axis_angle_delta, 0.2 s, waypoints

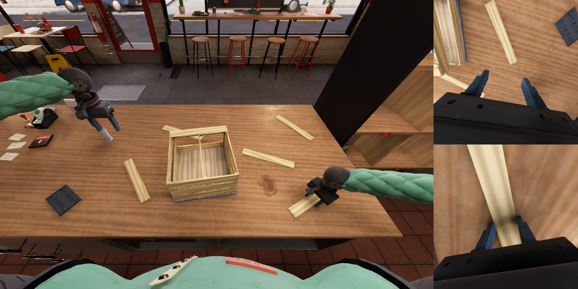R 442 -467 773, 0 0 -100, 88 47 0, 45. L 639 470 1062, 0 0 -100, 0 100 0, 70. Base. Head 0 48. Camera 138 0 1518, 66 0 -75, 0 -100 0

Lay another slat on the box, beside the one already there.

right position: 0.0 0.0 0.3; gripper: 3.5
left position: 0.0 0.0 0.0
head: 0.0 -0.1
